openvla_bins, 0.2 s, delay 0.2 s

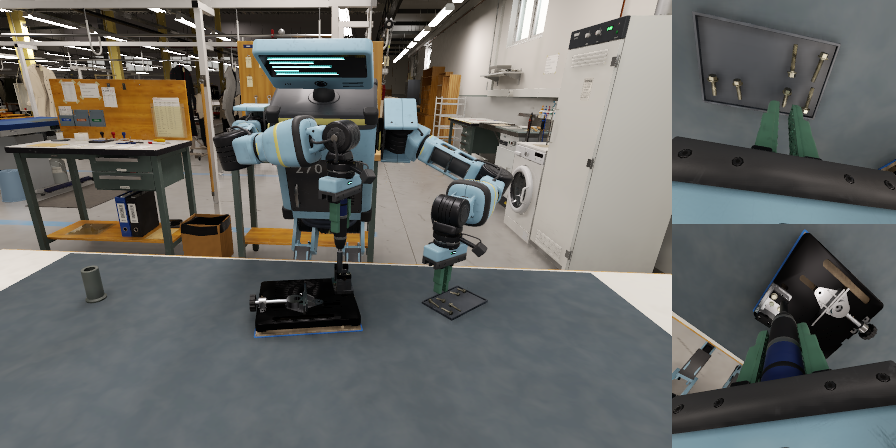R 10 2 880, -1 94 33, -56 27 -78, 31. L 272 164 951, -2 94 33, -84 17 -52, 13. Base. Camera 1271, 1 -94 -33

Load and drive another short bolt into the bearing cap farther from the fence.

128 128 128 128 128 128 0 128 130 129 128 128 128 29 128 128 128
